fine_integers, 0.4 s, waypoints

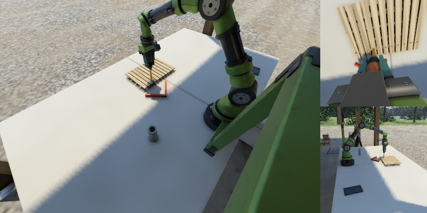R 486 32 897, 0 -1 -100, -3 -100 1, 33. Camera 29 445 1297, 40 -44 -80, -74 -67 0
48591,3199,89718,31313,-455,-64,3269

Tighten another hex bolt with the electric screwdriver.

48578,3201,89118,31309,-422,60,2320
